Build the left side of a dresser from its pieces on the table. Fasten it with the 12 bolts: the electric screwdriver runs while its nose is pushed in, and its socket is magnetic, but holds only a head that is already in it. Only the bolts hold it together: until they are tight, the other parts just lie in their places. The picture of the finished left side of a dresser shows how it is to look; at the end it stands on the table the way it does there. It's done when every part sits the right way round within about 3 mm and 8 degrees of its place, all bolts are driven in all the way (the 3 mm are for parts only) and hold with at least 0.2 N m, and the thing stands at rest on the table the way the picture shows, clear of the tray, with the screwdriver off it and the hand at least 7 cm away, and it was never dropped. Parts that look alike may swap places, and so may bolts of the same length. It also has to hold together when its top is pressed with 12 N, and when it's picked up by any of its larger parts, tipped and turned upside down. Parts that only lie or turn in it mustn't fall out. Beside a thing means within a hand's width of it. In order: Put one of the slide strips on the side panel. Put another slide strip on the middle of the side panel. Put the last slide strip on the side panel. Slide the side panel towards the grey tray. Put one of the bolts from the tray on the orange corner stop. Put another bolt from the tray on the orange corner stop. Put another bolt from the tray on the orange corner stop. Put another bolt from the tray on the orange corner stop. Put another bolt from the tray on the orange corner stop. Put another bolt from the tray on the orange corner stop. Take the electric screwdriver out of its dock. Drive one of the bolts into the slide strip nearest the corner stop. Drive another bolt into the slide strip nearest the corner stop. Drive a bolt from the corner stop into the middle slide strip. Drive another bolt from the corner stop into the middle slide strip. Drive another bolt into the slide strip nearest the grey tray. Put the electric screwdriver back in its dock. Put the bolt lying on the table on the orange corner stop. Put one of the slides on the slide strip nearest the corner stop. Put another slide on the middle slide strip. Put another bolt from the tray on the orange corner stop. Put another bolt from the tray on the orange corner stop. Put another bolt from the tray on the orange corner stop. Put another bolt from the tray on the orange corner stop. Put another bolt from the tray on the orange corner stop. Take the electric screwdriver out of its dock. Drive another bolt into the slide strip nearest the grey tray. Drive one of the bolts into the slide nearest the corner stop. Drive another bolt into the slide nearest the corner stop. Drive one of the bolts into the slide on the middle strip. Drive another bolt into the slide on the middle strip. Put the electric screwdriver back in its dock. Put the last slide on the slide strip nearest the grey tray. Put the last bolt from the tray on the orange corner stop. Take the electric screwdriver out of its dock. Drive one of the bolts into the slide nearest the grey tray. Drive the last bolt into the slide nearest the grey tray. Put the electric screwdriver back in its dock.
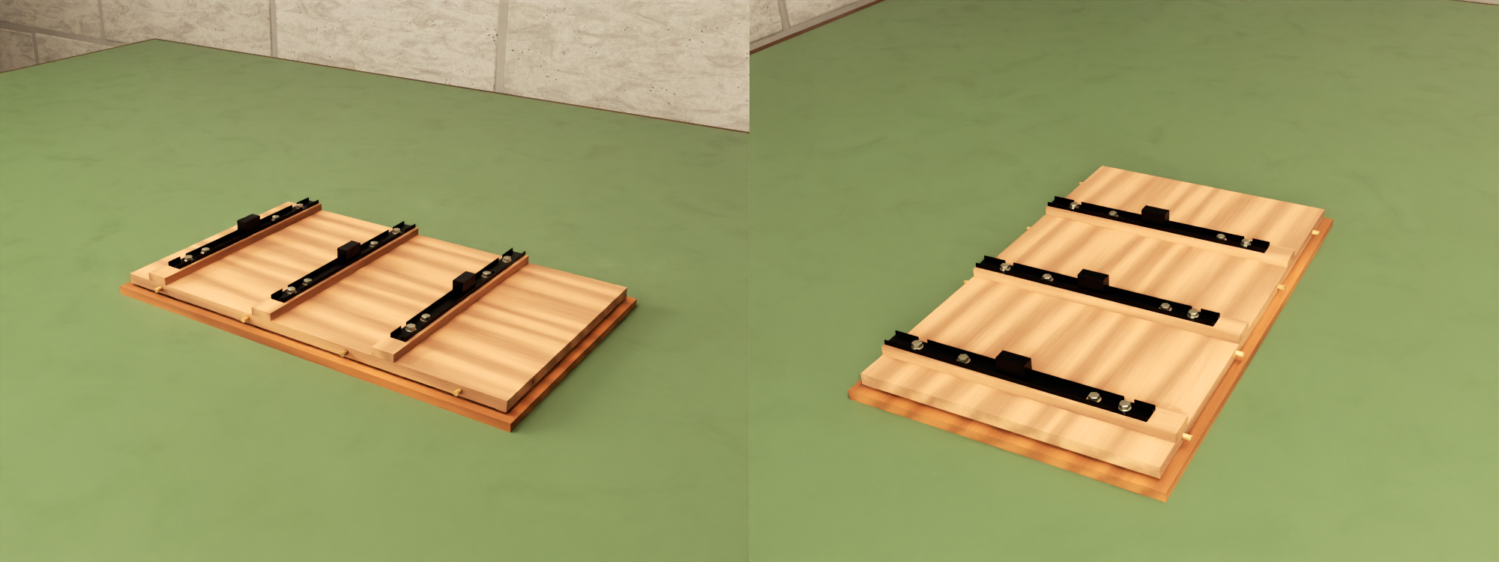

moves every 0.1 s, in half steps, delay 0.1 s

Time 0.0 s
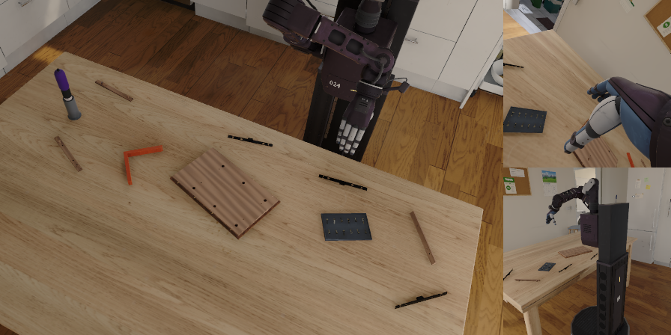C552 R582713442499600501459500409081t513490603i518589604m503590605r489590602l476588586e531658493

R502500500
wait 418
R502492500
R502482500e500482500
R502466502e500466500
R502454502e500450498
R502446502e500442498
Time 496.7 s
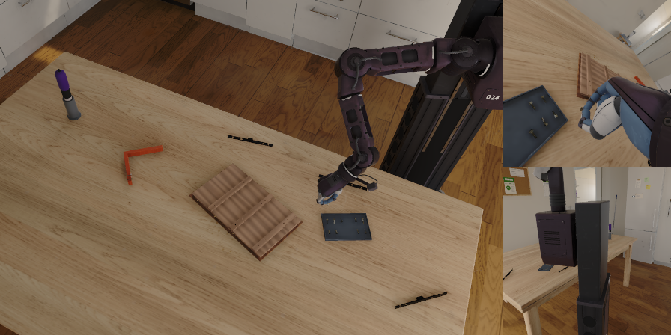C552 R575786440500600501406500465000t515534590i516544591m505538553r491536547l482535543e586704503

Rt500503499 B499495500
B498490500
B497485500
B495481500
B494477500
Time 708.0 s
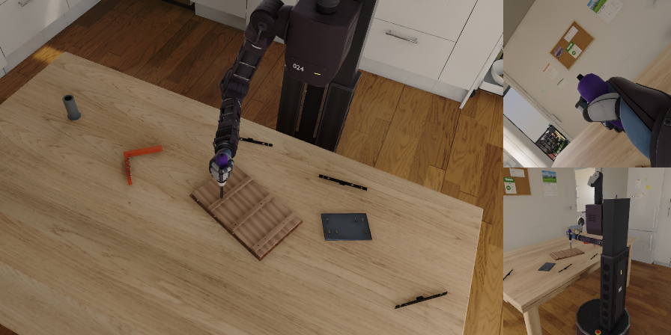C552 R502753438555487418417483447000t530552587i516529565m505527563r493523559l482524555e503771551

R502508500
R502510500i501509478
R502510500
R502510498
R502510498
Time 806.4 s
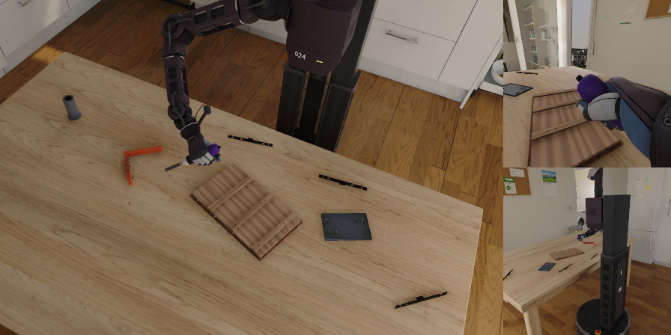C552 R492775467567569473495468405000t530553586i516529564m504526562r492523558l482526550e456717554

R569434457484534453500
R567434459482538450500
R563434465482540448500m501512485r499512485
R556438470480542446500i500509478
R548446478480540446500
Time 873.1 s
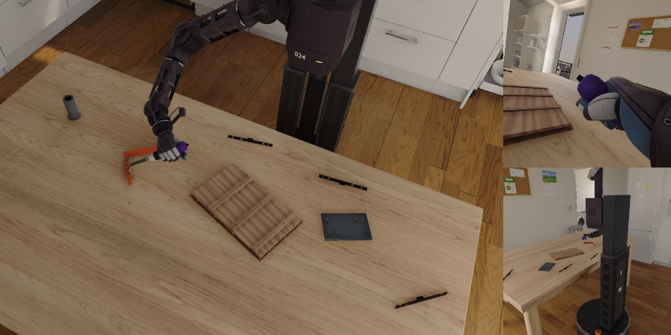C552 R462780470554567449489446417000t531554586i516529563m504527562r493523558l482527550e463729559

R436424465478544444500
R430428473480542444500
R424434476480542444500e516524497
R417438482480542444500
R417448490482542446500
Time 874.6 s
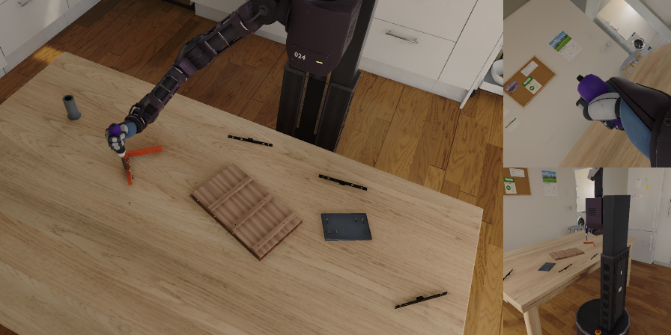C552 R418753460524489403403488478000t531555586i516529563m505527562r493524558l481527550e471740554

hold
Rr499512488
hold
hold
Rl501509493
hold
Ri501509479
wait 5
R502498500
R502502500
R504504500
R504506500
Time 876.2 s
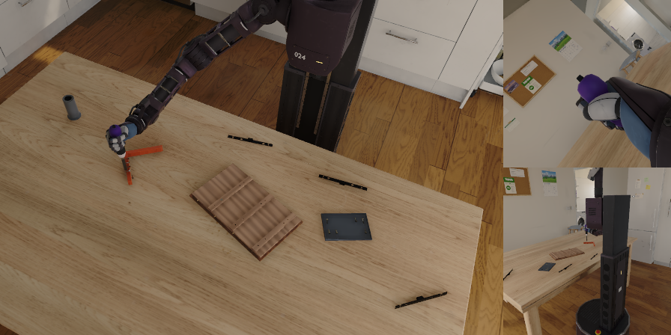C552 R418754460524489403403488478000t531555586i516529563m505527562r493523558l481527550e471740553

R504506502
hold
hold
Rm501512485
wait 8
Rm500512486
hold
hold
hold
hold
R506498500i502509479
hold
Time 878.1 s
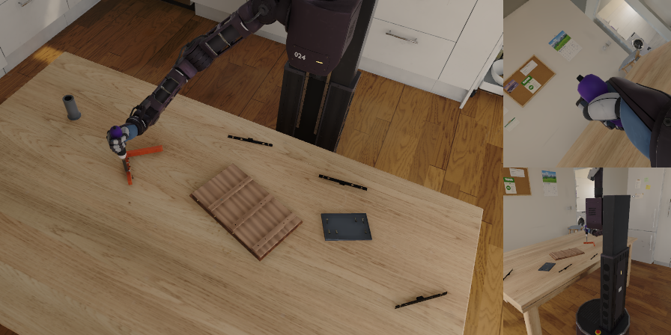C552 R418756461523489403403488478000t531555586i516529563m505527562r493523558l482527550e471740553

R508496501
hold
Rm499512485
hold
hold
hold
hold
Ri501509479
Rm501512485
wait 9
Rr499513489
hold
hold
hold
Rr498512488
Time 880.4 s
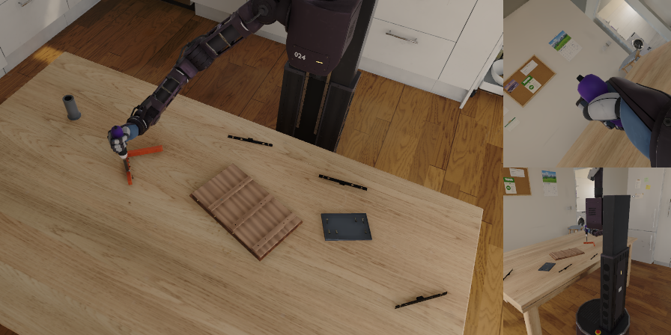C552 R419756461523489403403488478000t531555586i516529563m505527562r493524558l481527550e471741554

R502490500
R502476500m500512486
R516470499503496508500
R542474495508486521500
R571492491513474535500
R591512489516464547500
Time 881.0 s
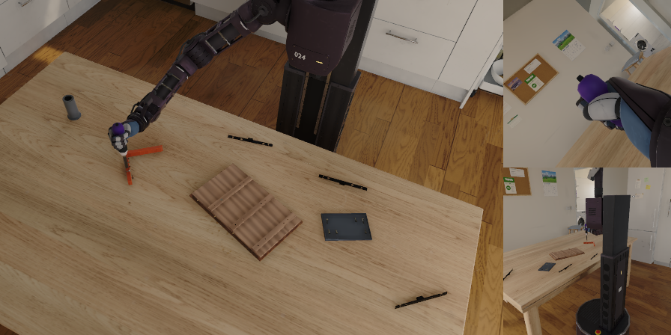C552 R422752460527493404405483474000t531555586i516529563m505527562r493524558l481527550e471739557

R599530493520460554500
R600540502520458558500
R598548509522456558500
R591556515520456558500l501508492
R581562522522456558500i502509479r499512488
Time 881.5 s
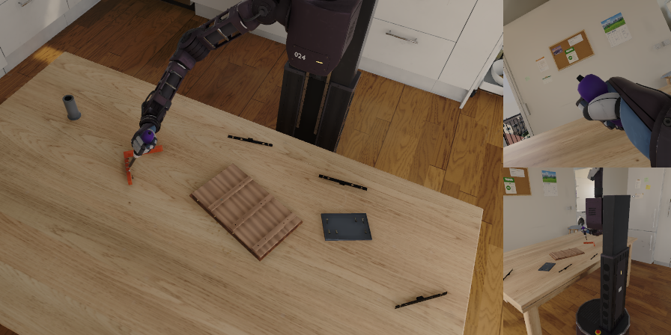C552 R445760460552524418431454443000t531555586i516529563m505527562r492524558l481527550e467735560

R574570532522456560500
R565574541522456560500
R557576548522456560500
R544576551522456558500
R532574551520458556500m499512485
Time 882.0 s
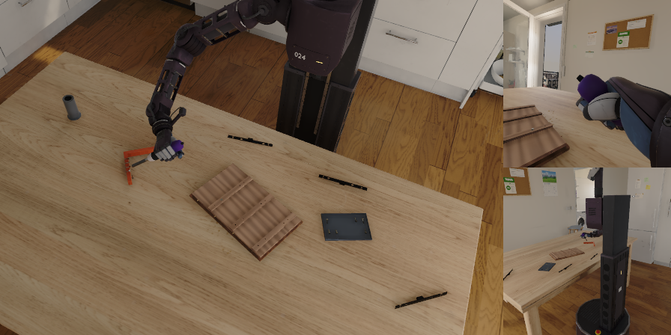C552 R463778468556562445481445419000t531555586i517529563m505527562r493523558l481527550e464730560

R520568548518462552500
R513558545517468545500
R503550536513476535500
R496544522508484523500
R491536507505492512500i501509479m500512485
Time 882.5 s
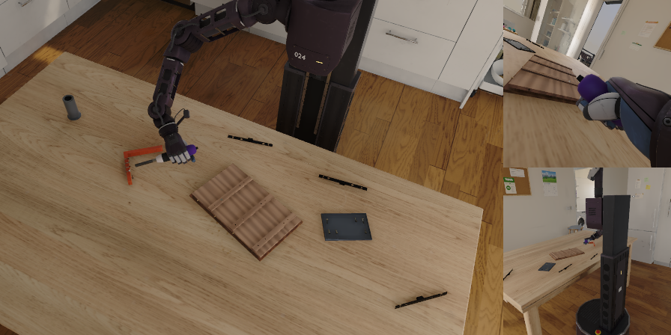C552 R467795480539587469525458413000t531555586i517529563m504527562r493523558l481527550e462727560

R492528501
R494518500
R498508500m501512485
R500500500500500502500
hold
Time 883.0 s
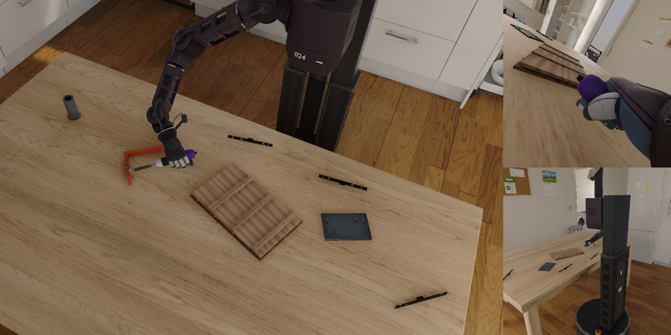C552 R465802481536589473530461413000t531555586i516529563m504527562r493523558l481527550e463731556

hold
R502498500500500502500
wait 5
Rt497508495
hold
hold
hold
Rm500512485
hold
hold
hold
Ri502509479
Rt498508495
hold
hold
hold
R502496500
R500486500
R500472500498500500500
R499452488495508490500
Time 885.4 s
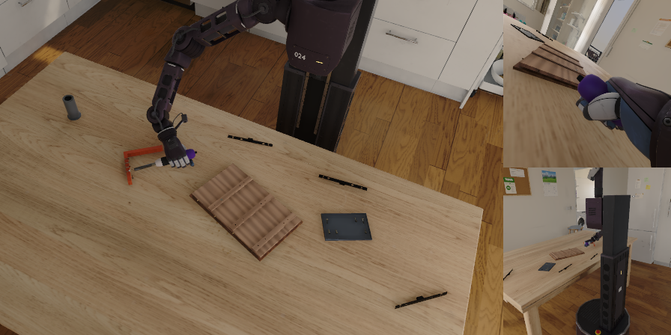C552 R465801481536589472531461413000t531555586i517529563m505527562r493523558l482527550e463730556

R500438474492518477500
R495426458487528463500i501509479m499512486
R488418451484536451500
R476416448480542444500
R466416451480542442500
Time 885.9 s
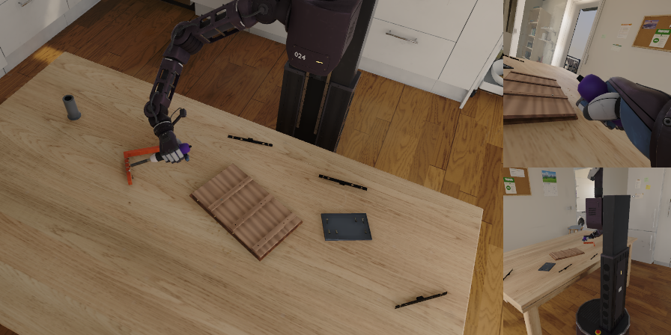C552 R463784472551574456500448414000t531555586i516529563m504527562r493523558l481527550e462728559

R453418454478544442500
R447422458478542444500
R436428467480542444500m501512485r499513489
R430432475480542444500e518524499
R419440480480542444500
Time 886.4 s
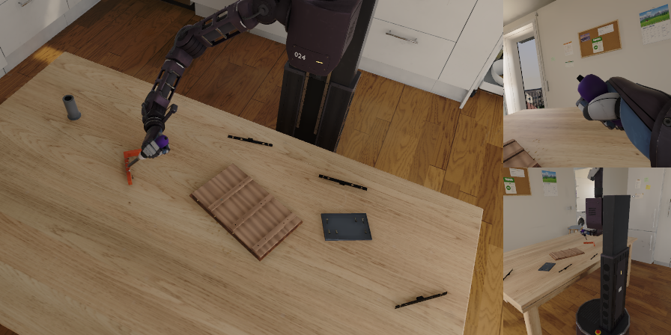C552 R450764462557536426447448433000t531555586i516529563m504527562r493523558l481527550e465732559

R417448486480542446500l501509493
R414456492484540449500
R418464498486536453500t498508494
R426472502487532459500
R437480505489528465500
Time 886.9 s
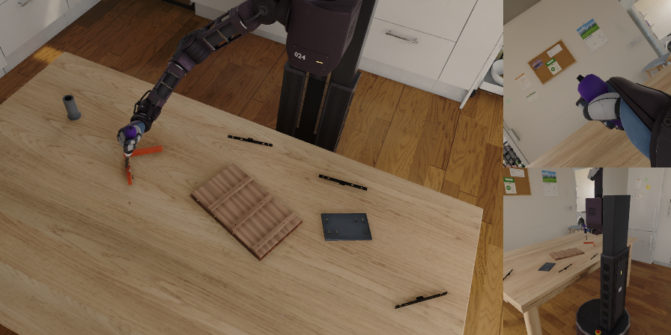C552 R429752459539502408412472462000t531555586i516529563m505527562r493524558l481527550e468736557

R451496506490524471500r499512488
R465510507494518479500
R482518505497510490500
R494520502i502509479
R502514500
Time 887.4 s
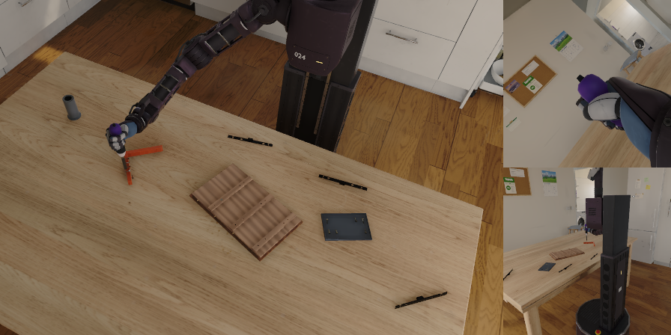C552 R419753460524489404403488477000t531555585i516529563m505527562r493524558l481527550e471739554

hold
R504498500502500500500
hold
hold
hold
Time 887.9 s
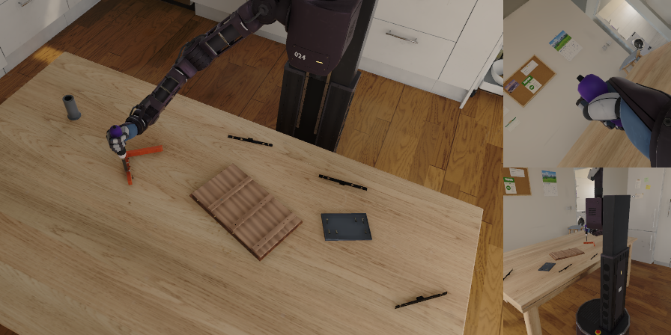C552 R419755460524489403403488477000t531555586i516529563m505527562r493523558l481527550e471740553

hold
Rt498508496r498512488
hold
hold
hold
Ri501509479
hold
Rl501508492
hold
R502500502m500512486
R502504506t497509494
R502504506
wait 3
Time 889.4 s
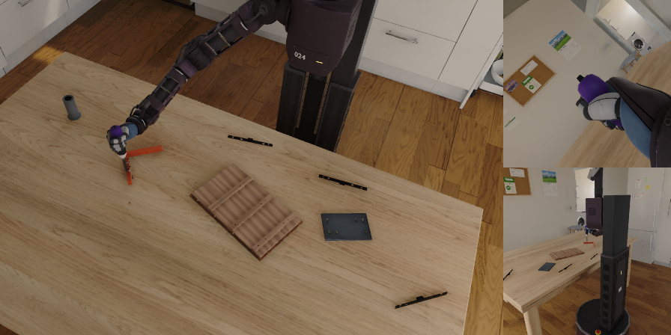C552 R418755461524489403403488477000t531555586i516529563m505527562r493523558l481527550e471740553

hold
hold
Ri502509479
Rr499513489
hold
hold
Rt497509493
hold
hold
Rr499512488
Rt498508495
hold
R506498500
R508498501
hold
Rt498508495
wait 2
Rt497507495
hold
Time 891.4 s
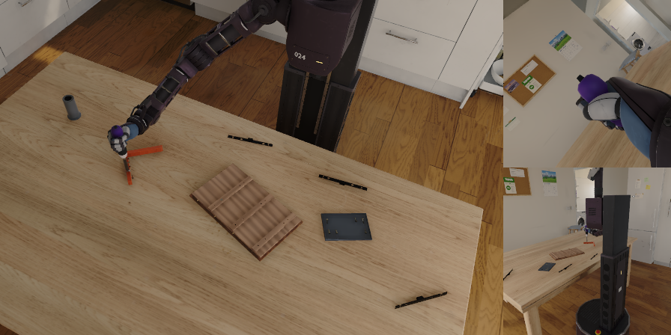C552 R419756461524489403403488477000t530555585i516529563m505527562r493523558l482527550e471740554

hold
hold
Ri501509479
hold
hold
hold
Rt498507496l502509493
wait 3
Rr498512489
hold
hold
Ri502509479
R502494500t498507496
R502482500r499512488
R506470500502498502500
R528470496507490515500
R555482492512480529500
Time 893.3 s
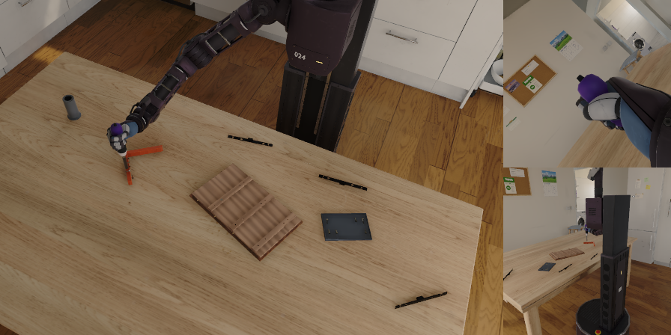C552 R420752461525490404404487477000t531555586i516529563m505527562r493523558l482527550e471740555

R581504492515470543500m500511485
R595522495518464550500
R600538502520460556500
R600546508520458558500
R595554515520456558500
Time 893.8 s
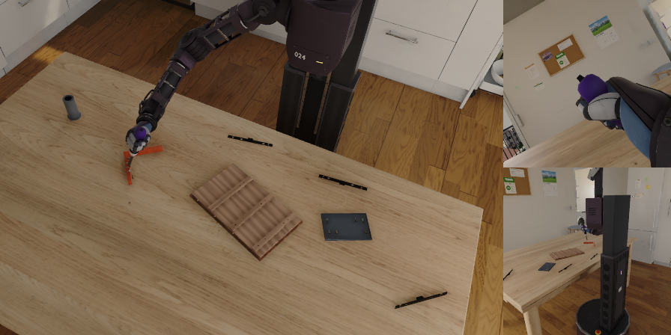C552 R438756460545513412420462453000t531555586i516529563m505527561r493523558l482527550e468736560

R589558521522456558500
R578566530522456558500l501509492
R571572537522456560500
R559574543522456560500
R553574548522456560500t497507495
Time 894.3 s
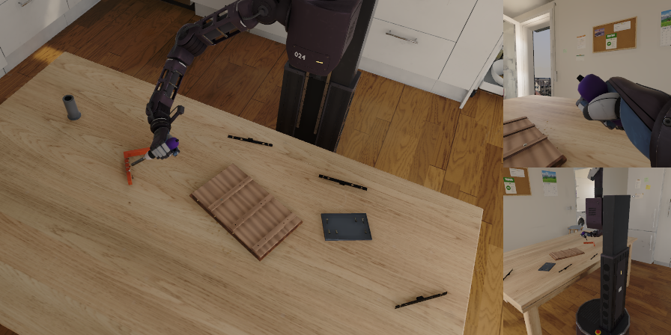C552 R460774467557555439470444422000t531555586i516529563m505527561r493523558l482527550e465732561

R536570549520458556500i501509479
R526568548520462552500
R515562545518466548500
R507554539515470541500
R500546526510478529500
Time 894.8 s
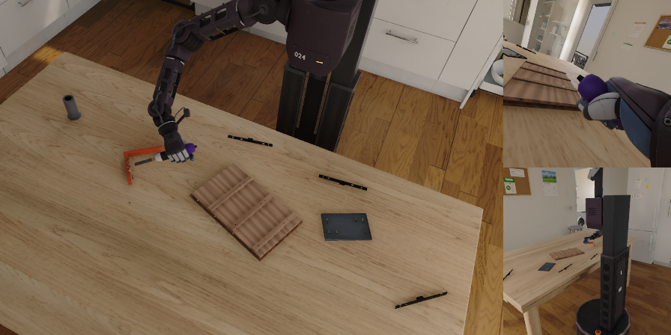C552 R467792479542584466519455413000t530555585i516529563m505527561r493523558l482527550e462727561

R495540512507488517500m500512486
R494532502503496508500
R494522500t498507496
R496512500
hold
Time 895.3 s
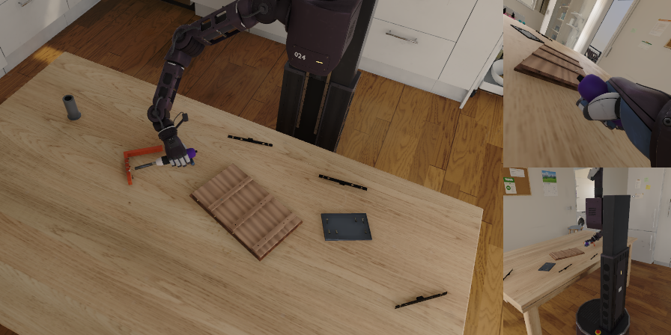C552 R465801482535589472530461413000t530555585i516529563m505527562r493523557l482527550e463730557

Ri502509479r498513489
hold
R502496500500500502500
hold
hold
hold
hold
hold
Rr499513489
hold
Rl501508493
hold
hold
hold
hold
hold
Rr499512488
Rt498507495
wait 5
Rt498506496
R500492500i501509479
R500480500
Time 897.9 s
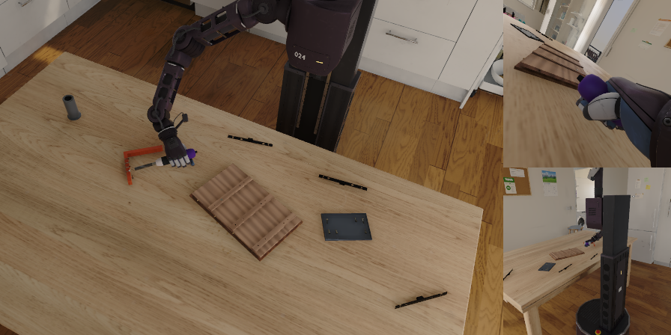C552 R465802482535589472530461413000t531555585i516529563m505527562r493523557l482527550e463730557

R498464494498504496500
R500448480493514483500
R497434466488524467500r498513489
R490424453483534455500t498506497
R478416446480540446500
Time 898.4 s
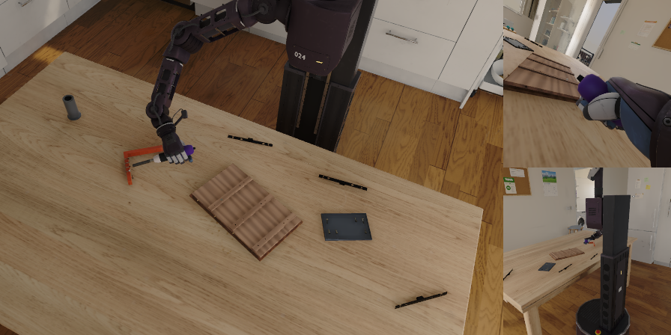C552 R465792478542584466519455413000t531555585i516529563m505527562r493523557l482527550e462728559

R468414445478542442500
R458416451480542442500
R449420458480542444500
R440424465480542444500
R434432471480542444500i502509479
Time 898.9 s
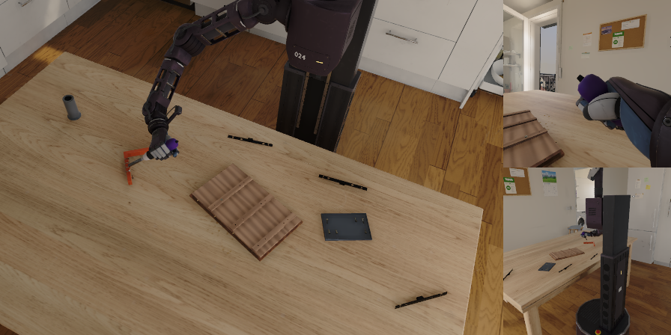C552 R458774466558555440471445422000t531555586i516528563m505527562r492524558l481527550e464730559

R428440476480542444500t497507496
R421446484480542446500
R416452492482540448500e519524493
R418460496484536451500l500508492
R424470498485534457500r499513489
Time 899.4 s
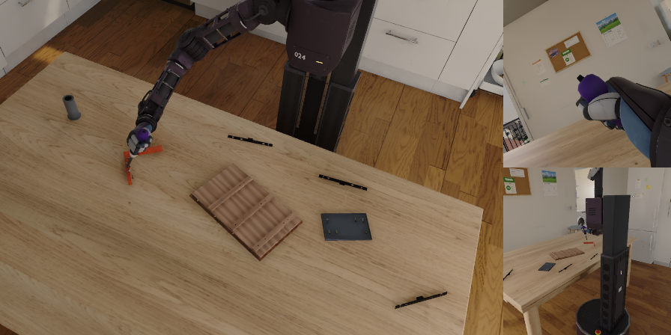C552 R437756459547513413421461452000t531555586i516528563m505527562r492524558l481527550e467735558

R432478501487530461500
R442488504490526467500
R456502505492520475500
R469514506495514484500
R488520503l501508492
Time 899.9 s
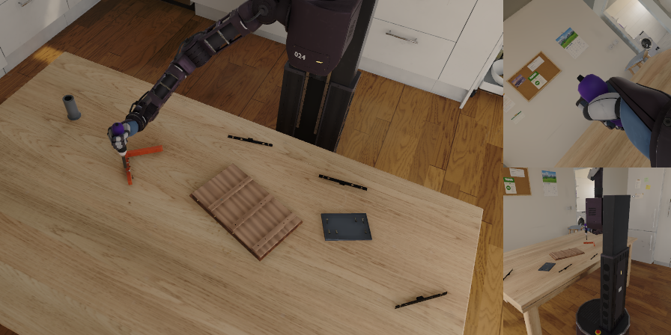C552 R420751460527491404404485474000t531555586i516528563m505527562r493524558l481527550e470738555

R498516502t498507495
hold
R504502500
hold
Rr499512488
hold
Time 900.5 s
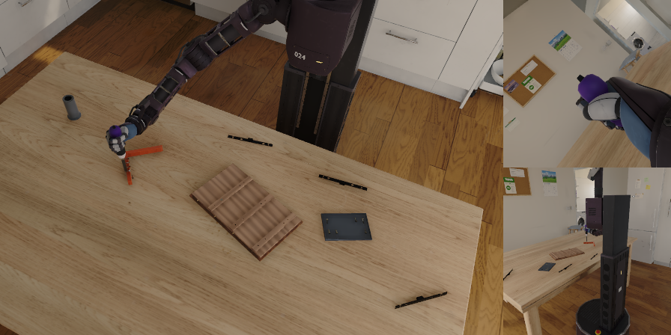C552 R418755460524489403403488477000t531555585i516528563m505527562r493523557l481527550e471740553

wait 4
Rr499513489
hold
hold
Rl502508492
hold
hold
R502500502
R504502504
R504502504
hold
Rt497506496
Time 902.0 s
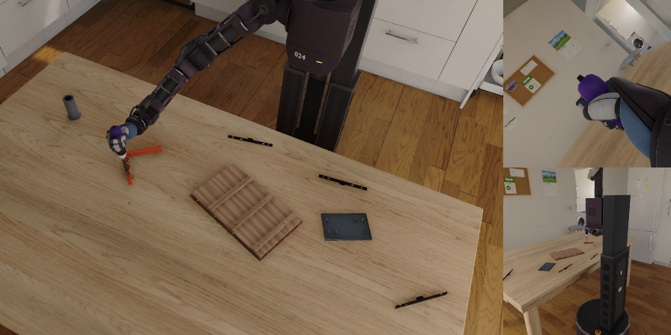C552 R418756461524489403403488477000t531555585i516528563m505527561r493523557l481527550e471740553

hold
Rr498513489
hold
hold
hold
Rt498506497
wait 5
Ri501509479
R504498500r499513489
R508496503
hold
hold
R504498500
hold
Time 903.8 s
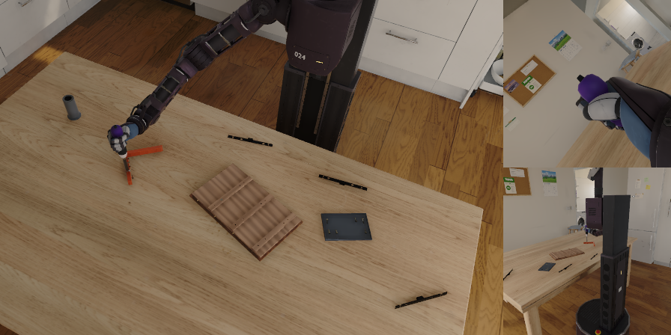C552 R419755461524489403403488477000t531555586i516528563m505527562r493524558l481527550e471740554

hold
R502498500
Rt498507495
Rl502508493
hold
hold
hold
hold
Rr499512488
Rt497507496i502509479
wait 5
Rr499513489
hold
hold
R504484500t498507496
R506470500
R524468496505492512500
R551480492510482525500
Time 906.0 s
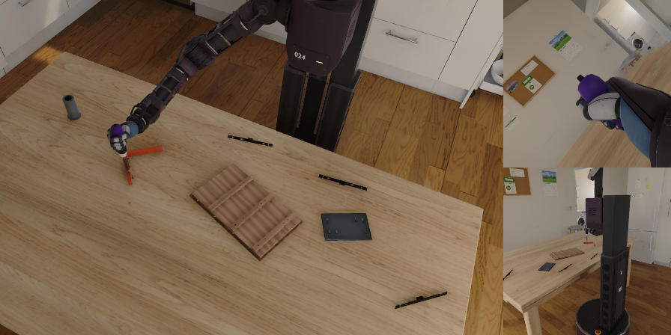C552 R419753461524489403403488477000t531555586i516528563m505527562r493523557l481527550e471740555

R577500490515470541500r498513490
R593520491518464550500
R598534497520460556500
R600544506520458556500
R595550513520456558500
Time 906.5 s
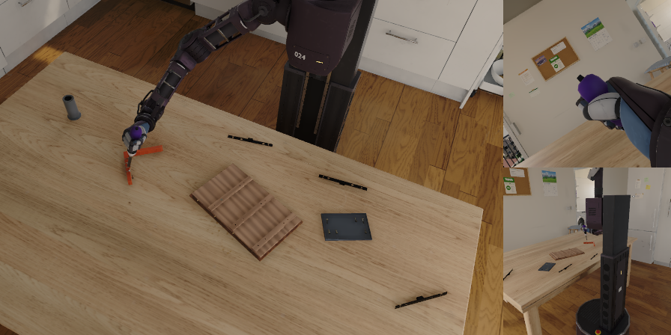C552 R437755459545512411419464454000t531555586i516528563m505527562r493524558l482527550e469736559

R589558519522456558500
R578564526522456560500r499512489
R570568533522456560500
R561570541522456560500
R555572546522458558500r499512488
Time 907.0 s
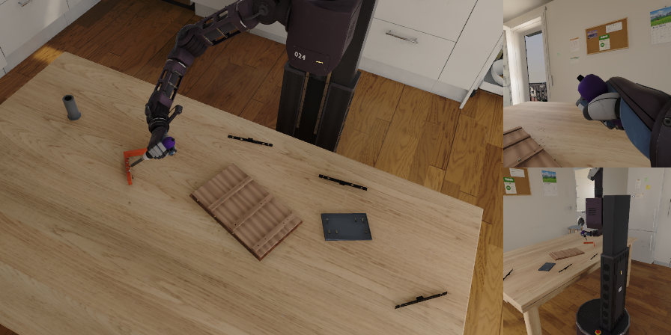C552 R458771465558550435463445425000t531555586i516528563m505527562r493524558l482527550e465732561

R544572551520458556500
R530572552520460554500
R516566547518464550500
R507560543515470543500
R500550530512478531500
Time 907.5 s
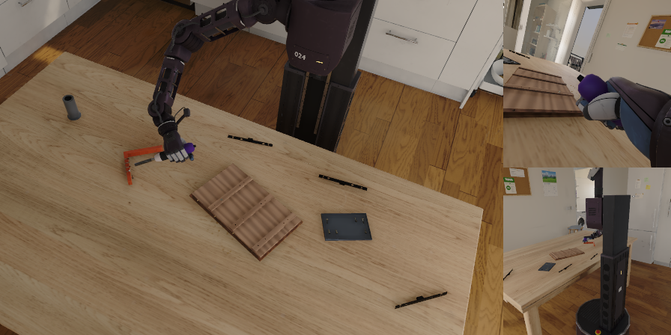C552 R467790477545582463514453413000t531555586i516528563m505527562r493523557l482527550e462727561

R495544518507486519500
R494536506503494510500
R494526500
R496514500
R498504500502500502500
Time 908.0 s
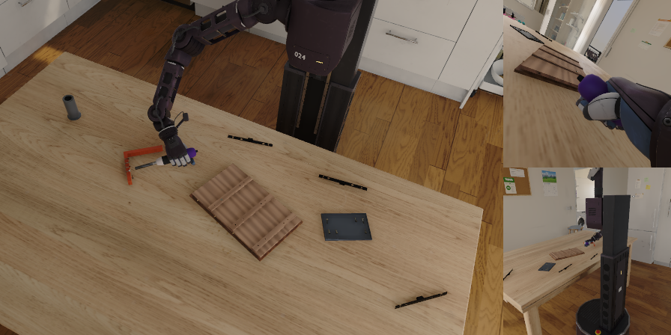C552 R466801482536589472530461413000t531555586i516528563m505527562r493523557l482527550e463730557

Rr498513489
Rm501511485
hold
hold
Rt497507495
hold
Rm500512485
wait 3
Rr499513490
hold
hold
Rm499512486
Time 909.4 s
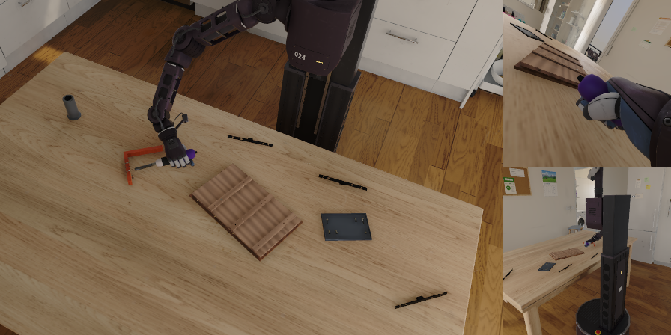C552 R465802482535590473530461413000t531555585i516528563m504527562r492524558l482527550e463730557

Rt498506496
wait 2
Ri501509479r498512489
Rt498506497
hold
Rr499512488
Rm501512485
R502488500
R504472500498500502500
R503452490496506494500
R500438476491516481500
R493428459487528463500l501508493
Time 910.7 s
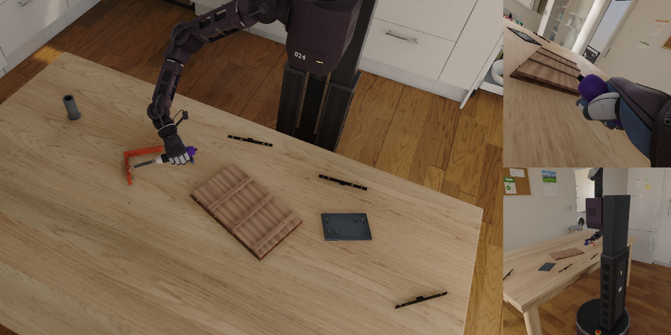C552 R465796480537588470527459413000t531555586i516528562m505527561r493523557l482527550e462728559

R484424449484536451500
R472418444480540444500r499513489
R464416445478542442500
R455418453478544444500m500512486
R447422460480544444500
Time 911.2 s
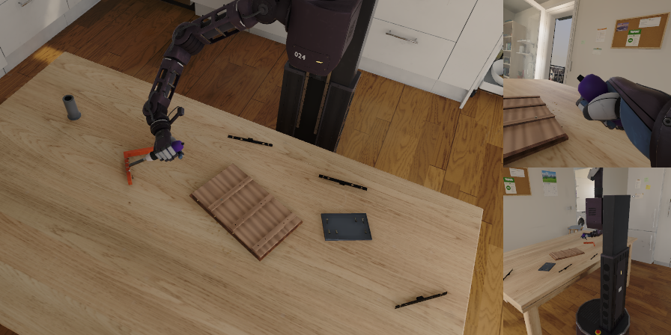C552 R460776467556561444479445419000t531555586i516528562m505527561r493523557l481527550e463729559

R436426467480542444500
R430432475480542444500
R423438480480542444500i502509480r498513490
R419444484480542444500m499512486
R417454490482540448500
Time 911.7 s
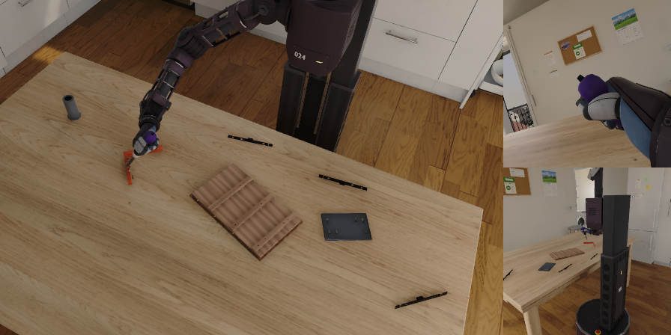C552 R445760460554526420434453441000t531555586i516528562m505527562r493523557l481527550e466733559

R418462498484538453500
R425472504485534459500
R433482507489530463500
R449494506490524471500t497507496
R461506507494518477500
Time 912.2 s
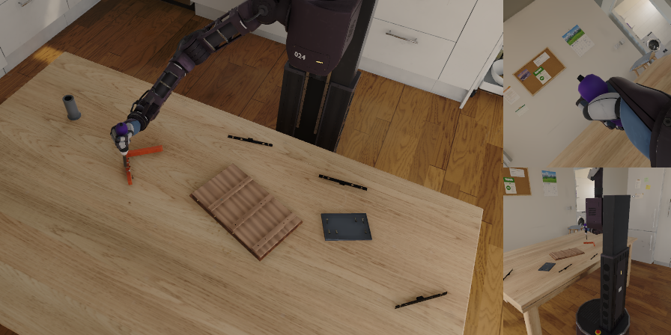C552 R423751460530495405406481471000t531555586i516528562m504527562r493524557l481527550e469737557

R480518504497510486500
R492518501m500511485
R502514498500502500500
Rm501511485
Rr499513489
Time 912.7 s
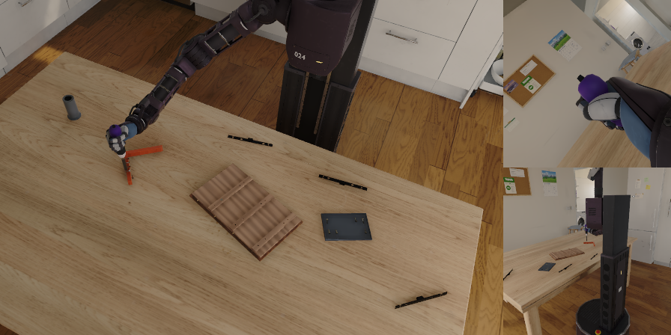C552 R418754460523489403403489478000t531555586i516528562m504527561r492524557l481527550e470739554

R502498500502500500500
hold
Rl500510492
Rt498507495
R504496500
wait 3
